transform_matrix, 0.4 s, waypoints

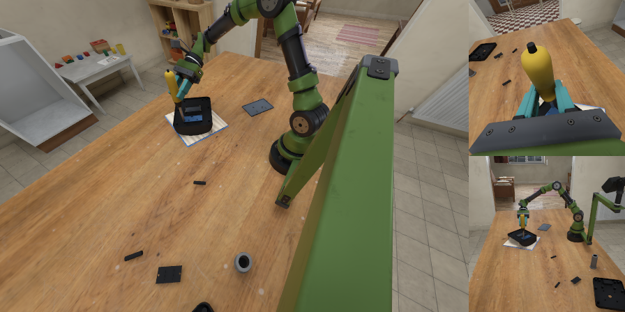R 470 77 196, 7 85 -52, 100 -8 0, 33. Camera 16 436 537, 29 -51 -81, -87 -49 0
matrix: 0.040 0.997 0.069 0.470 0.523 -0.079 0.849 0.077 0.851 0.002 -0.525 0.196; gripper: 0.033

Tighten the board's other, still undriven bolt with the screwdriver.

matrix: 0.043 0.997 0.066 0.469 0.531 -0.079 0.844 0.077 0.846 -0.001 -0.533 0.192; gripper: 0.024
